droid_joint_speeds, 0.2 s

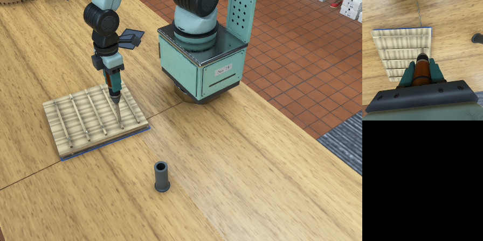R joints -10 22 -3 131 3 26 5, 351 19 209, 1 1 -100, -1 100 1, 35. Camera 645 818 912, -39 -57 -73, -82 57 -1

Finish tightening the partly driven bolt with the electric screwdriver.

[0.00, 0.00, 0.00, 0.00, 0.00, 0.00, 0.00, 1.00]
